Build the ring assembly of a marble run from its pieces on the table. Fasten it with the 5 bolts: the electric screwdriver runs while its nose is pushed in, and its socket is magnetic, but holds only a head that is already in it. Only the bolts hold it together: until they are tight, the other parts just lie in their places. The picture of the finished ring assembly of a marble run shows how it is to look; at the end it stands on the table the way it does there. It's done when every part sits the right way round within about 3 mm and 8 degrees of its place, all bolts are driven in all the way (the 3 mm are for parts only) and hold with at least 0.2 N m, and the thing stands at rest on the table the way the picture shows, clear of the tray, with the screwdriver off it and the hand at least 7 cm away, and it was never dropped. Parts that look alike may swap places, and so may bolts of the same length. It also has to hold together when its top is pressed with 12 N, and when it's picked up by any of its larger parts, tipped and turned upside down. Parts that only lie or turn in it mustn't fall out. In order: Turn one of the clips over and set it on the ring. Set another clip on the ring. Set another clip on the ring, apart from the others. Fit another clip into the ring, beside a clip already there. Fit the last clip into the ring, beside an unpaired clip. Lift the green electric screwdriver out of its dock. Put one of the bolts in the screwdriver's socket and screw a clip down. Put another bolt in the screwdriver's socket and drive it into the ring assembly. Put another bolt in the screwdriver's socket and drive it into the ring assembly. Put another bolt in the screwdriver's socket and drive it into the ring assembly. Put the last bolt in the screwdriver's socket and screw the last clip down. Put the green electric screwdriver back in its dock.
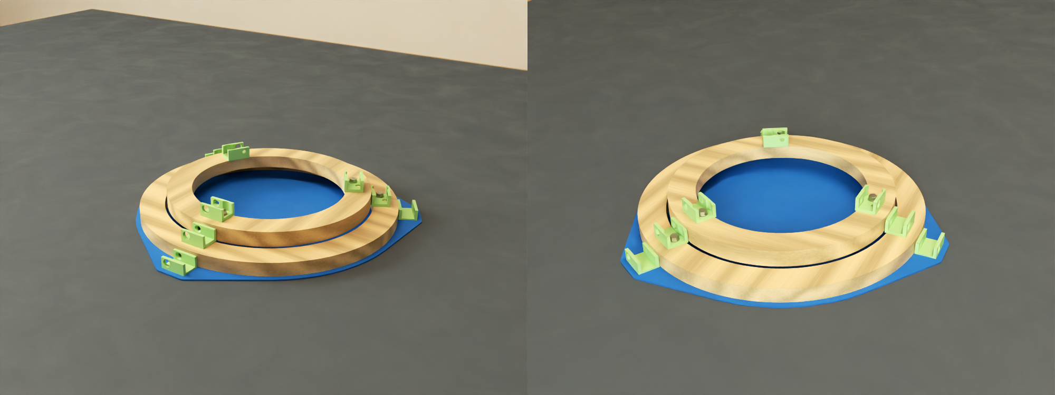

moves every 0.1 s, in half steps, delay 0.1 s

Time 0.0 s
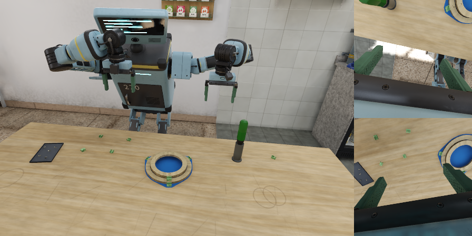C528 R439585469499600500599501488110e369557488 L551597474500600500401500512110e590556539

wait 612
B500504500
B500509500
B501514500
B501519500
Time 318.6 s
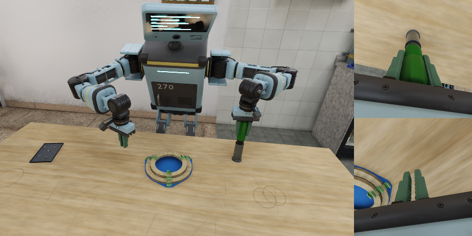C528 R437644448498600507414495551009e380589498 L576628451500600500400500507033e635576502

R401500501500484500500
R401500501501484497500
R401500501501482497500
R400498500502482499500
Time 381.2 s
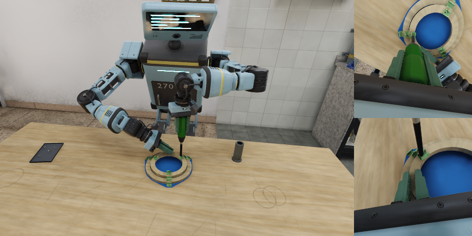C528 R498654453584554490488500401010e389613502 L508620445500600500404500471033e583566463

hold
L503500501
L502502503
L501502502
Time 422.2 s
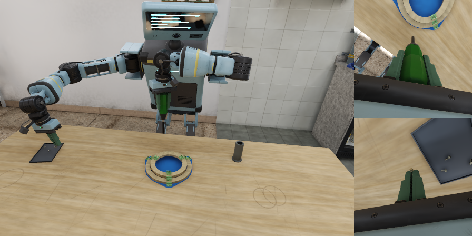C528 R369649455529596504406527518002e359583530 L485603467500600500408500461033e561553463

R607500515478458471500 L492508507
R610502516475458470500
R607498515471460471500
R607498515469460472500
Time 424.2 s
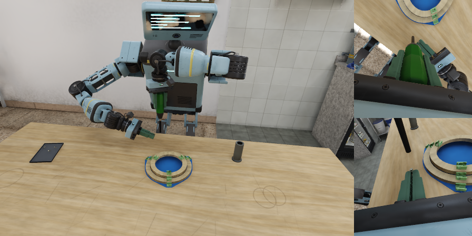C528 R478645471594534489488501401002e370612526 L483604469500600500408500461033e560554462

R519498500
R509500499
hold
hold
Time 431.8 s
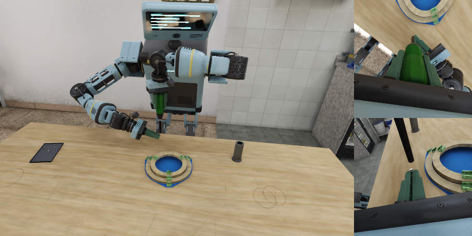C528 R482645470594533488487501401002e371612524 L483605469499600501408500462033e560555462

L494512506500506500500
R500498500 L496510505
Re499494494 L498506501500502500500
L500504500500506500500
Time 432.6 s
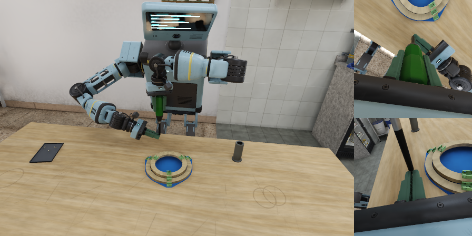C528 R482645470594533488487501401002e370612524 L482608470499600501403500475033e559557462

L497500499500518500500
L500500500500518500500
L500500500500518500500
L503500501500518500500
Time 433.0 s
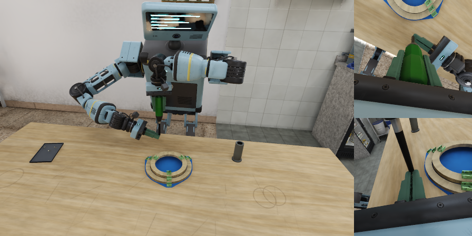C528 R481645470594533488487501401001e370612524 L482608470500600501401500489033e558558461

L501500502500518500500
L501500502500516500500
L498498501500512500500
L500498500500500500500e498494501
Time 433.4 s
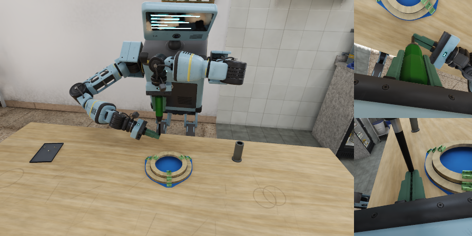C528 R482645470594533488487501401001e370612524 L482608470500600500400500500033e558559461

L499500498500486500500
L502500499500478500500
L502502499500476500500
L500500500500478500500
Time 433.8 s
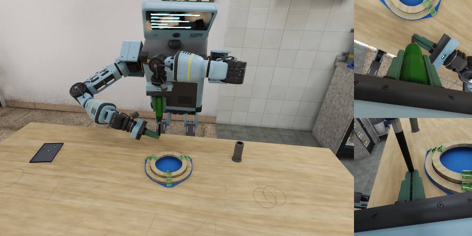C528 R482645470594533488487501401001e371611524 L482609470499600501401500486033e559558461

L499500503500480500500
L498500501500492500500
L500500500500508500500
L500500500500510500500
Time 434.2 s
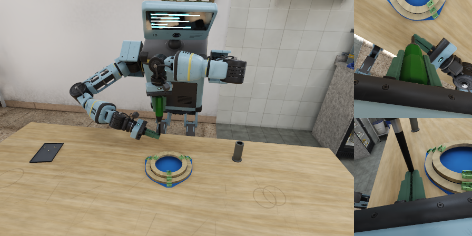C528 R482645470594533488487501401002e371611524 L482609470500600501402500481033e558558461

hold
hold
hold
hold
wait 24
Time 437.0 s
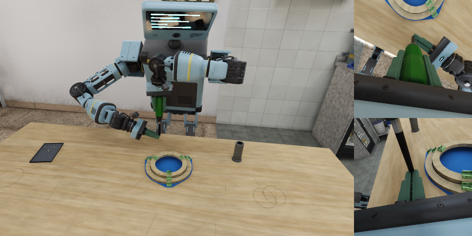C528 R482645470594533488487501401001e371611524 L482609470500600501402500483033e558558461

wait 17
R500498500499498498514
R500500500500498500509 L500498500
hold
L500496500
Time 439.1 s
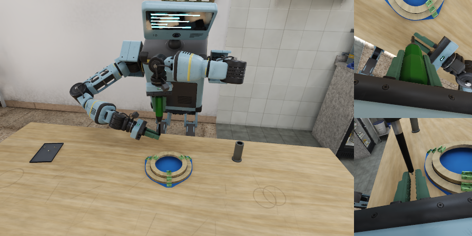C528 R482645470594533489488500401010e371611524 L482609470500600501401500483033e558558461

hold
L500496500
hold
hold
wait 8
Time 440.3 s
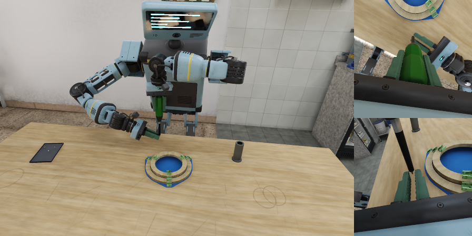C528 R482645470594533489488501401010e371611524 L482609470500600501402500483033e558558461

hold
hold
hold
hold
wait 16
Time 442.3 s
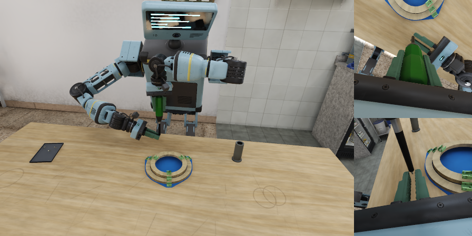C528 R482645470594533489488501401010e371611524 L482609470500600501402500483033e558558461

hold
hold
hold
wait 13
L500494500
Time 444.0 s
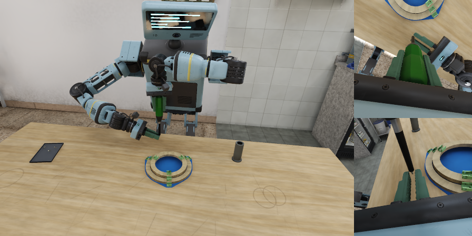C528 R482645470594533489488501401010e371611524 L482609470500600501402500483033e558558461

L500490500
L502482499
L503470498
R505500497 L521474485e523484503
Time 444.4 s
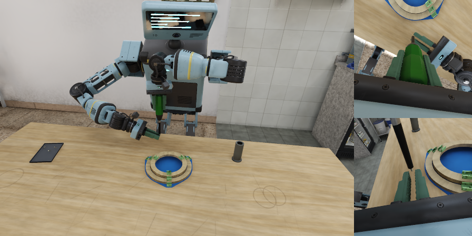C528 R482645470594533489488501401010e371611524 L482605470500600501401500483033e559556462

R515500486500500504500 L548494464
R532502472502500511500 L570510449
R548504452503502517500 L578518444
R558504442502502520500 L578520447
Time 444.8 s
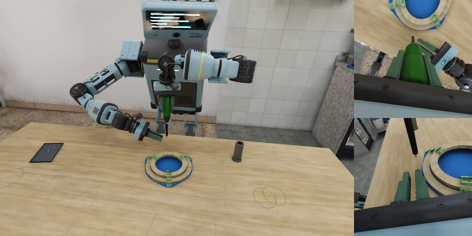C528 R488646464591540489488501401010e376609514 L496606460499600501402500483033e573558462

R560506441502500522500 L571520451
R554514449501500521500 L562522456e557514510
R540524462502500515500 L555528463
R523526477502500511500 L539532472
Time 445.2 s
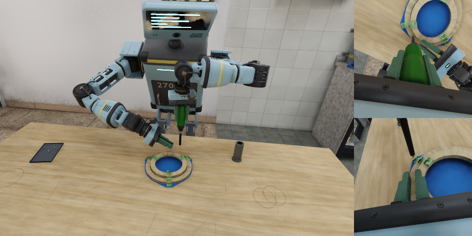C528 R500649453584553490488501401010e389604497 L510612450500600501401500483033e586563464

R507518489 L520534486
R499512498 L507528496
L502516499
L499506498
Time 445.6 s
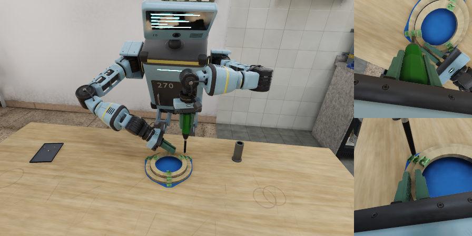C528 R501652452583555490488500401010e391605496 L513618448500600500401500483033e588566464

L500502500
hold
hold
hold
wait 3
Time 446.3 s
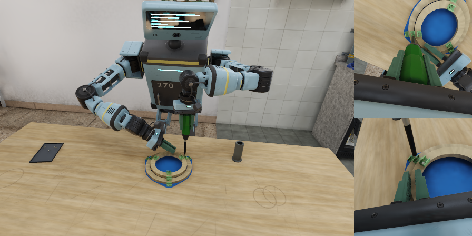C528 R501652452583555490488500401010e391605496 L513619448500600501402500483033e588567464

hold
hold
hold
hold
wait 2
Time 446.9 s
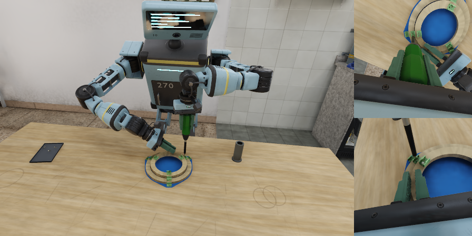C528 R501652452583555490488500401010e391605496 L513619448500600501402500483033e588567464

hold
hold
hold
hold
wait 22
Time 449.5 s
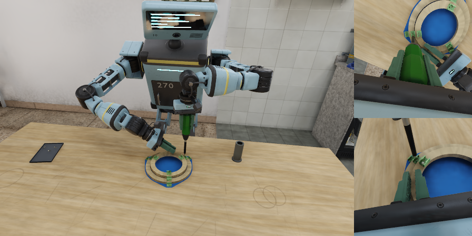C528 R501652452583555490488500401010e391605496 L513619448500600501402500483033e588567464

hold
hold
hold
hold
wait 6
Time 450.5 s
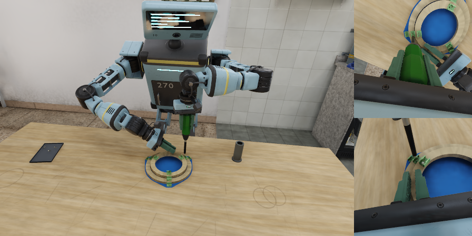C528 R501652452583555490488500401010e391605496 L513619448500600501402500483033e588567464

hold
hold
hold
hold
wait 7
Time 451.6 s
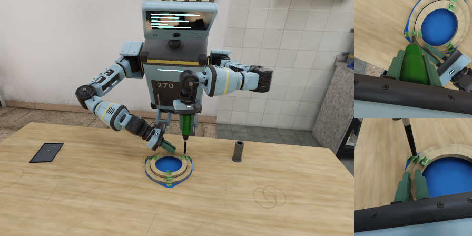C528 R501652452583555490488500401010e391605496 L513619448500600501402500483033e588567464

hold
hold
hold
hold
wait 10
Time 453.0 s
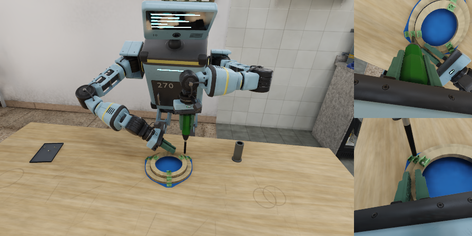C528 R501652452583555490488500401010e391605496 L513619448500600501402500483033e588567464

hold
hold
hold
hold
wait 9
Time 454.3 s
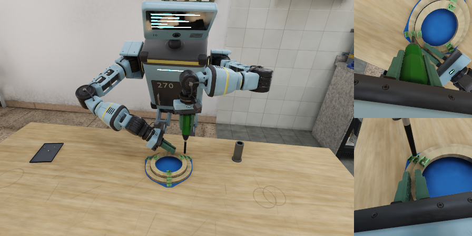C528 R501652452583555490488500401010e391605496 L513619448500600501402500483033e588567464

hold
hold
hold
hold
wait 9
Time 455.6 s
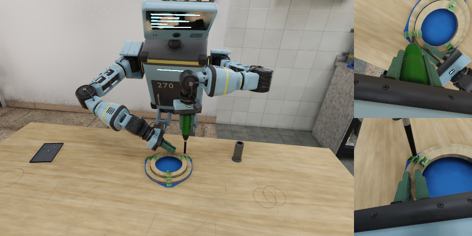C528 R501652452583555490488500401010e391605496 L513619448500600501402500483033e588567464

hold
hold
hold
hold
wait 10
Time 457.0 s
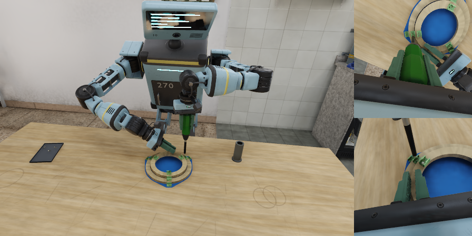C528 R501652452583555490488500401010e391605496 L513619448500600501402500483033e588567464

hold
hold
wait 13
L500500500
R502502499 L500504500
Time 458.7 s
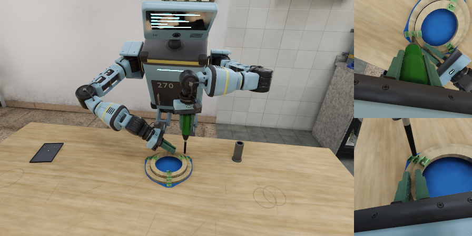C528 R501652452583555490488500401010e391605496 L513619448500600501402500483033e588567464

R502506499 L500508500
R501510502 L500512500
R501510502 L500512500
R500508500 L500508500
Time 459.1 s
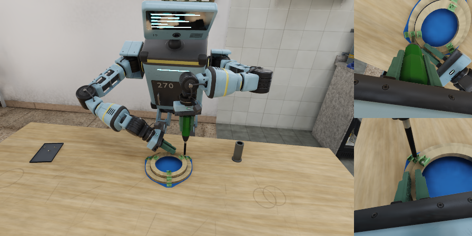C528 R501654452583555490488500401010e391606496 L513622448500600501402500483033e588568464

L500504500
R500504500 L498504501
L499502498
L498498497
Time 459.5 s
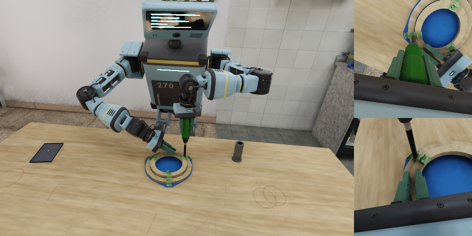C528 R501654452583554490488500401010e391606496 L513623448500600501401500483033e588569464

R500504500 L501498497
L503498501
L505498504
L501498506
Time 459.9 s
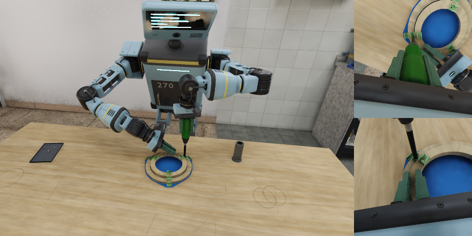C528 R501654452583554490488500401010e391606497 L513623447499600501402500483033e589569464

L498498504
L495498499
L495498496
L497498495
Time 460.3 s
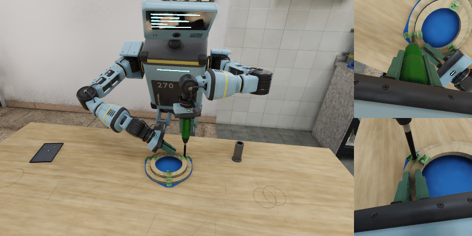C528 R501654452583554490488500401010e391606497 L512623448500600500401500483033e588569464

L500498496501500502500
L503500501
L502502503e505496501
L501502502
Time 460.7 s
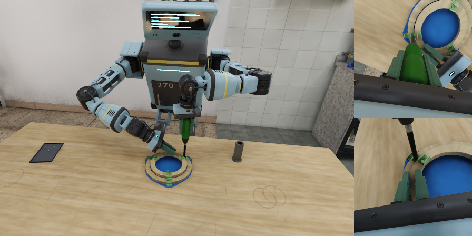C528 R501654452583554490488500401010e391607496 L513624447500600501401500483033e588569464

L501500502
R498504501 L501500502
hold
L502500499
